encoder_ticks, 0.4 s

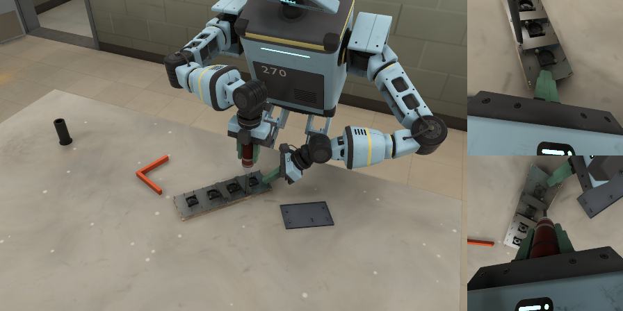R joints 115 7 -81 80 -95 98 -108, 521 20 175, 0 -1 -100, -1 100 -1, 36. L joints 84 49 -85 119 -124 34 4, 444 57 30, 27 -70 -66, -94 -35 -1, 0. Torso joints 387. Base. Camera 1352 357 921, -70 -32 -64, -42 91 0
3355,2124,1130,2958,968,3166,816,36,2999,2601,1080,3404,634,2434,2098,0,387,0,0,2048

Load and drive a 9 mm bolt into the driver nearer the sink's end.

3349,2123,1126,2955,962,3160,814,27,2997,2598,1076,3399,633,2437,2098,0,387,0,0,2048
